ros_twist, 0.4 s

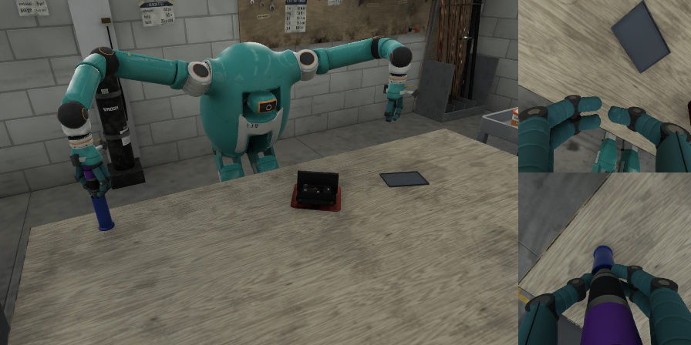R 372 -650 132, 3 3 -100, 68 74 4, 21, tips 0 -21 145, 12 16 146, -12 19 146. L 435 405 183, 0 0 -100, 49 -87 0, 7, tips 0 13 130, 12 -11 131, -12 -12 131. Base. Camera 1410 -568 664, -81 35 -47, 41 91 -3

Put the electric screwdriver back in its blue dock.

right_twist: {linear: {x: -0.001, y: 0.003, z: -0.002}, angular: {x: 0.00, y: 0.00, z: 0.00}}
right_gripper: {position: 0.025}
right_thumb: {thumb_x: 0.000, thumb_y: -0.082, thumb_z: 0.037}
right_index: {index_x: 0.000, index_y: 0.061, index_z: 0.025}
right_middle: {middle_x: 0.000, middle_y: 0.074, middle_z: 0.033}
left_twist: {linear: {x: 0.000, y: 0.000, z: 0.000}, angular: {x: 0.00, y: 0.00, z: 0.00}}
left_gripper: {position: 0.007}
left_thumb: {thumb_x: 0.000, thumb_y: 0.000, thumb_z: 0.000}
left_index: {index_x: 0.000, index_y: 0.000, index_z: 0.000}
left_middle: {middle_x: 0.000, middle_y: 0.000, middle_z: 0.000}
cmd_vel: {linear: {x: 0.000, y: 0.000}, angular: {z: 0.000}}
